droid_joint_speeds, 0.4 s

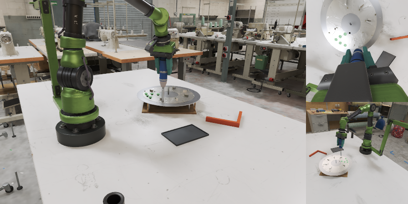R joints -35 2 -39 117 -1 58 -61, 372 16 193, 23 15 -96, 54 -84 -1, 37. Camera -172 -743 401, 51 79 -35, 84 -54 1

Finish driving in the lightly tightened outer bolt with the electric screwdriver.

[0.00, 0.00, 0.00, 0.00, 0.00, 0.00, 0.00, 0.99]
